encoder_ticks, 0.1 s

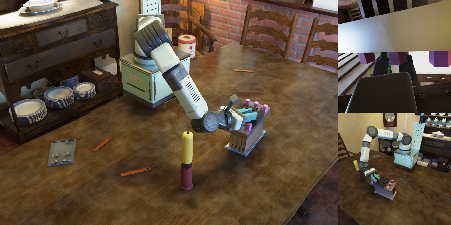R joints 45 71 31 91 53 61 33, 522 -24 167, 25 95 -20, -97 26 1, 17. Camera 1024 -1010 877, -57 61 -55, 73 68 0
2565,2860,2405,3089,2653,2743,2428,17

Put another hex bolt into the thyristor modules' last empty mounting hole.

2571,2844,2406,3097,2653,2749,2435,17
